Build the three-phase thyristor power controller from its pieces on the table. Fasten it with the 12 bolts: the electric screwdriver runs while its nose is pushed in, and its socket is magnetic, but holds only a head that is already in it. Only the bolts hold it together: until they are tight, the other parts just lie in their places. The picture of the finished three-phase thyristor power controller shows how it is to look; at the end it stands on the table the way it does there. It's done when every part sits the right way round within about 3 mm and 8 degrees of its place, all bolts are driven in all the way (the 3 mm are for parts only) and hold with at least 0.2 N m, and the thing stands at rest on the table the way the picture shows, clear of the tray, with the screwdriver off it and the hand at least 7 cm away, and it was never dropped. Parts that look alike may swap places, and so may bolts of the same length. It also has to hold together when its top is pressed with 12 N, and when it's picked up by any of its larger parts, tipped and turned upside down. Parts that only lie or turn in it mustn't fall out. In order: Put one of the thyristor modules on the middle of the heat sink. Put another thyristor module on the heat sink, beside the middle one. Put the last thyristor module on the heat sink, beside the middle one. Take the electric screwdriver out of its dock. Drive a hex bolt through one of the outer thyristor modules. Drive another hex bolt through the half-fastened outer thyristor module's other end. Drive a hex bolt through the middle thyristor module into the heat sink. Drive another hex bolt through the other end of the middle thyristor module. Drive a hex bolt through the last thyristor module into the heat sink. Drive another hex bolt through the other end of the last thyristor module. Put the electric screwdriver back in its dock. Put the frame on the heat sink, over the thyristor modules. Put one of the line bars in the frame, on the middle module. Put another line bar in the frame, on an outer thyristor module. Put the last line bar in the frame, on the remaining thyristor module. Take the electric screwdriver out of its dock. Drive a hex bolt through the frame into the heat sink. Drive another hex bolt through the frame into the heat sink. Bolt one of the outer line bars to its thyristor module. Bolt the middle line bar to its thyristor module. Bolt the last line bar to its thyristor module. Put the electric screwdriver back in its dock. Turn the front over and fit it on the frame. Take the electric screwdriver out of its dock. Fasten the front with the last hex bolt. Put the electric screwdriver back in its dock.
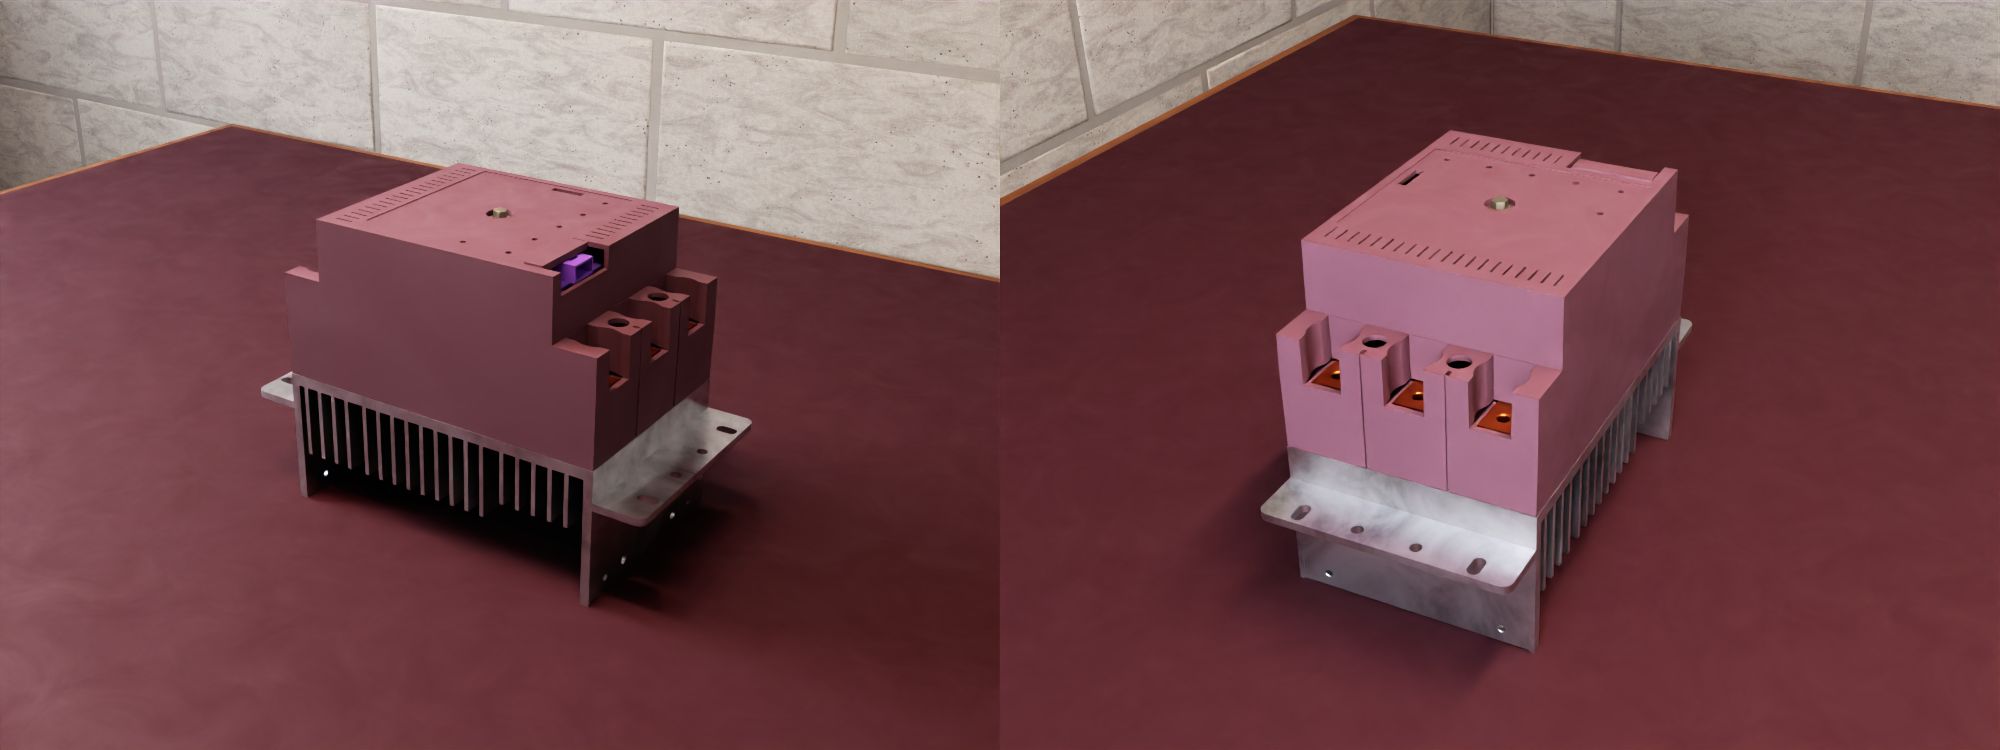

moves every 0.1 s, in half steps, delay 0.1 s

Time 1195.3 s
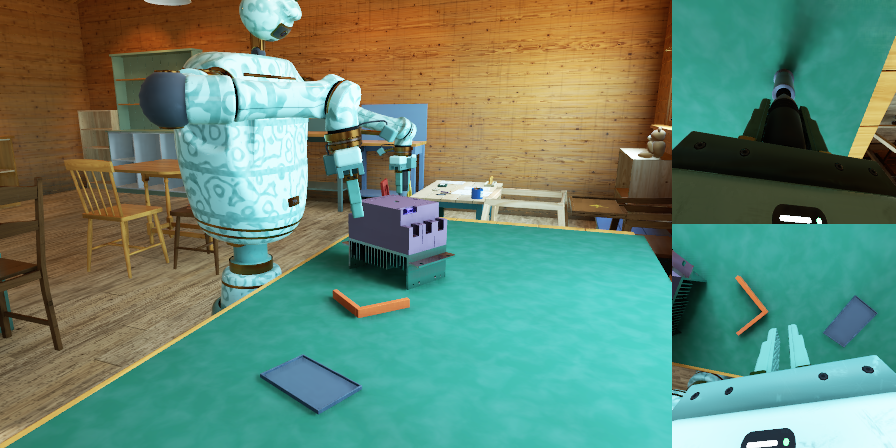C513 R508550480516599500501499400014e431495455 L560576687501600499564500577037e497500717

L497516499
L498512501e510492498
L500508500
L500504500
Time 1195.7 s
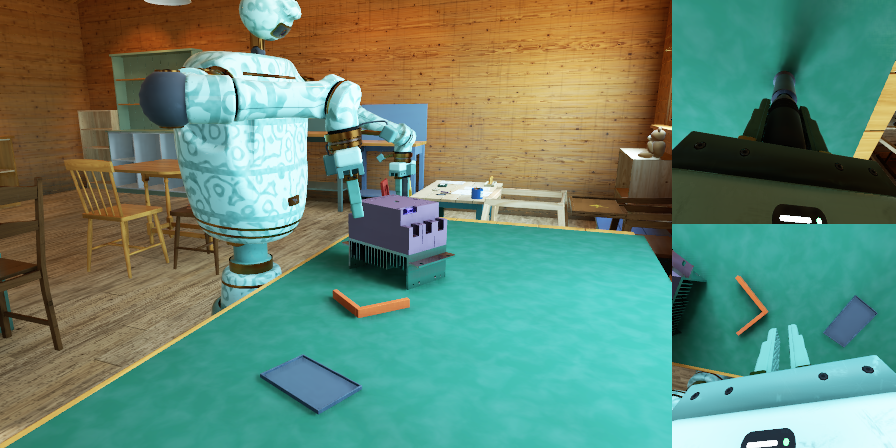C513 R508550480516599500501500400014e431495455 L560581687501600499564500577037e500497717

L498502501
hold
hold
hold
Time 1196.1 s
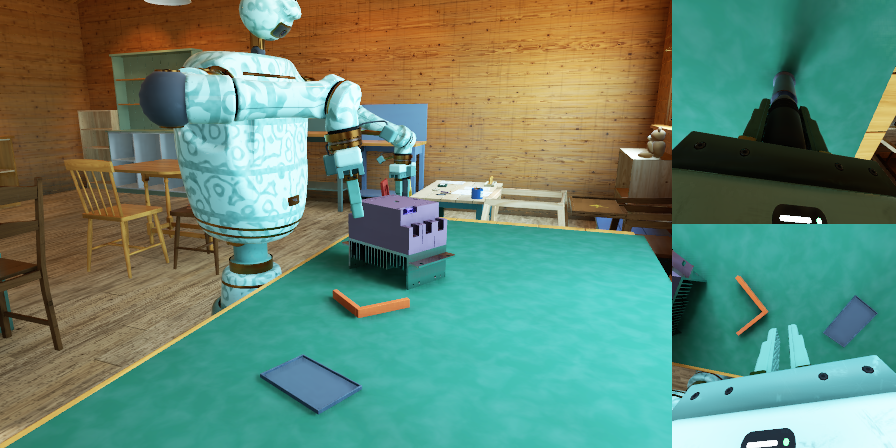C513 R508550480516599500501500400014e431495455 L560582687501600499564500576037e500497717

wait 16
L500500500500500500525
hold
hold
hold
L498498501
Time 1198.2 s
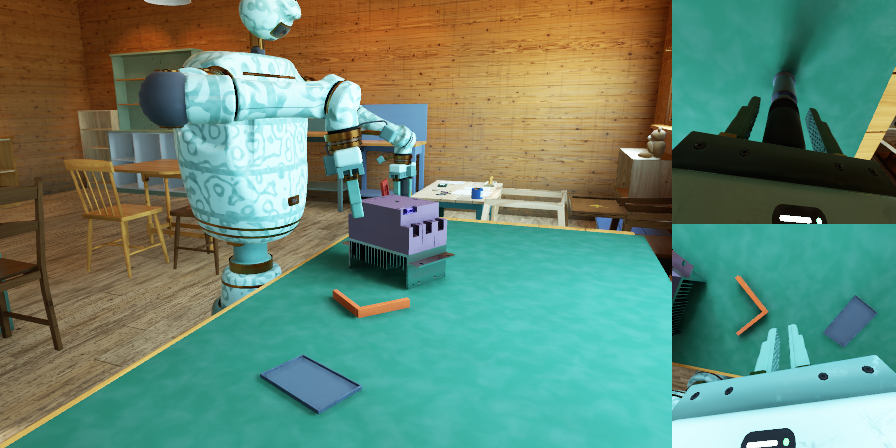C513 R508550480516599500501500400014e431495455 L560582687501600499564500577062e500497717

L497490499
L497482499
L498466501
L500450500
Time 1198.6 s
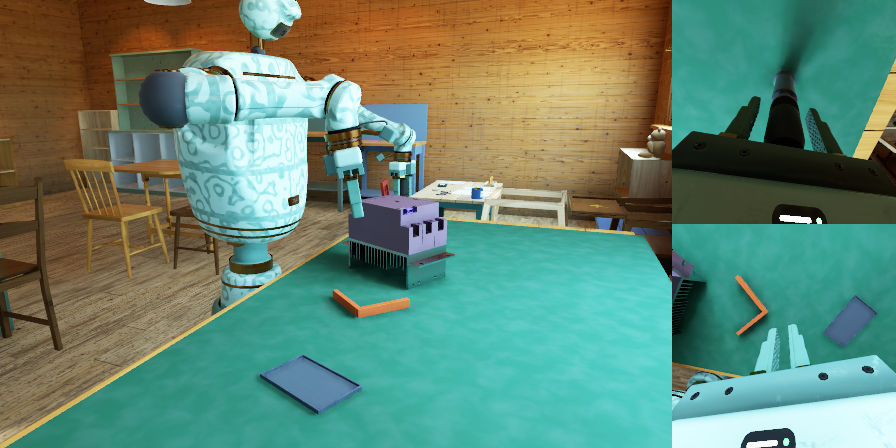C513 R508550480516599500501500400014e431495455 L560579687501600499564500577062e499497717

L501438502
L499434503
L498438501
L500446500
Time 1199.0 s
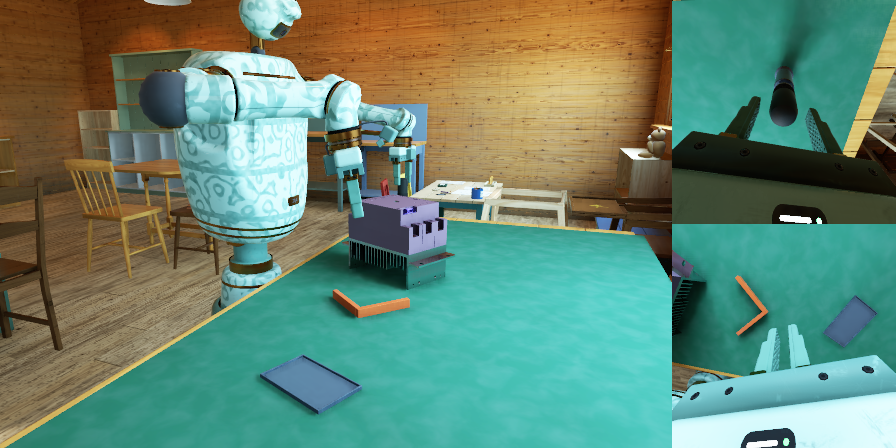C513 R508550480516599500501500400014e431495455 L560565687502600499564500577062e495497718

L500462500
L500478500
L500490500
hold
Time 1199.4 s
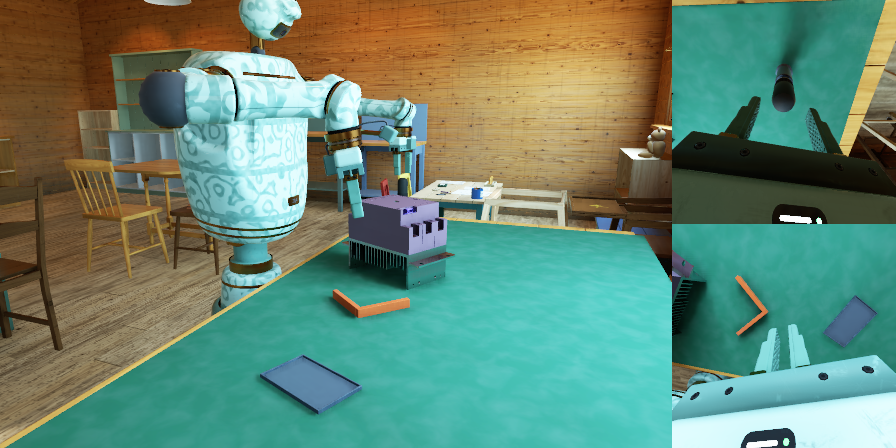C513 R508550480516599500501500400014e431495455 L560558687502600499564500577062e494496719

hold
hold
hold
L500498500
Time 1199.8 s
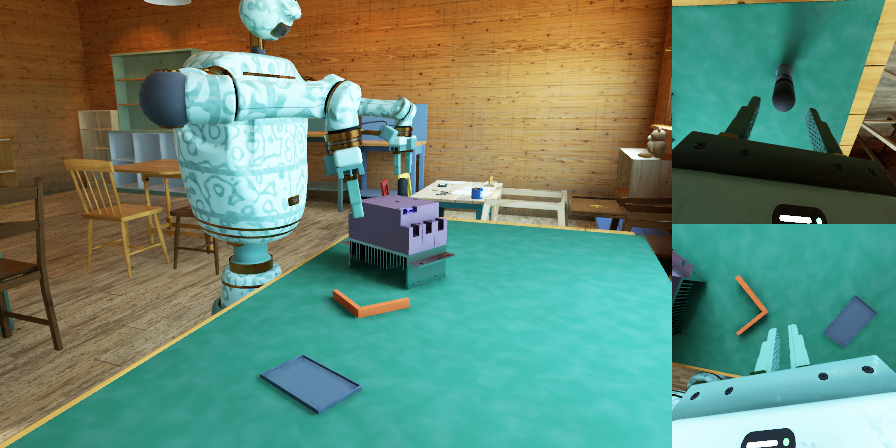C513 R508550480516599500501500400014e431495455 L560558687501600499564500577062e494496718

hold
hold
hold
hold
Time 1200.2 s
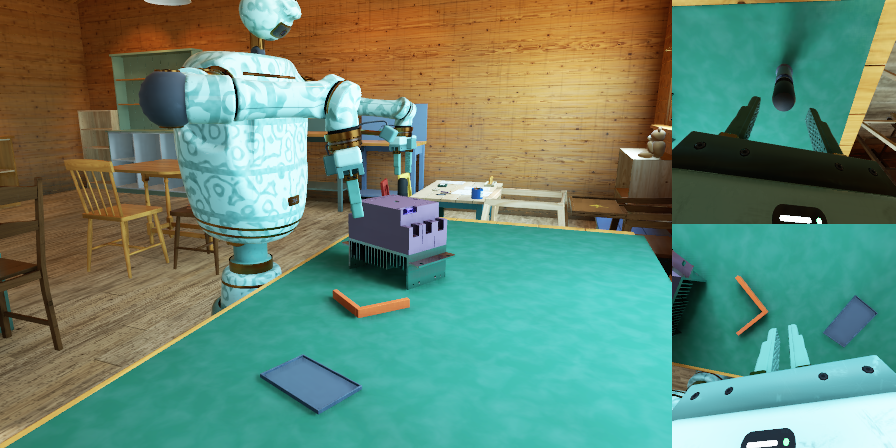C513 R508550480516599500501500400014e431495455 L560558687501600499564500577062e494496718

done
